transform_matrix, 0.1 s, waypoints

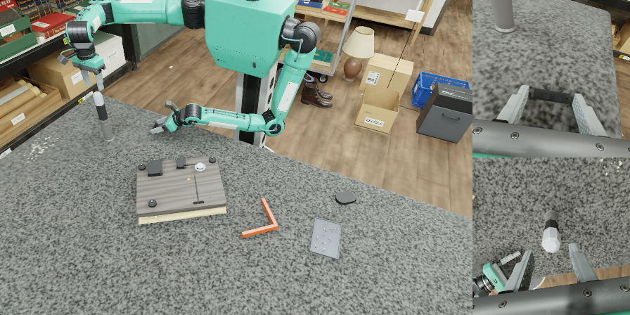R 546 -431 1034, 0 0 -100, 0 -100 0, 50. L 393 -285 778, 16 -84 -52, -98 -20 1, 63. Base. Camera 1358 484 1751, -67 -26 -69, -41 91 6
right matrix: 1.000 0.005 -0.001 0.546 0.005 -1.000 -0.001 -0.431 -0.001 0.001 -1.000 1.034; gripper: 0.050
left matrix: 0.106 -0.981 0.165 0.393 -0.509 -0.196 -0.838 -0.285 0.854 0.005 -0.520 0.778; gripper: 0.063
base: 0.000 0.000 0.000

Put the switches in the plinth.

right matrix: 1.000 0.005 -0.001 0.545 0.005 -1.000 -0.001 -0.431 -0.001 0.001 -1.000 1.034
left matrix: 0.102 -0.980 0.173 0.393 -0.506 -0.201 -0.839 -0.284 0.857 -0.002 -0.516 0.776; gripper: 0.066
base: 0.000 -0.001 0.000
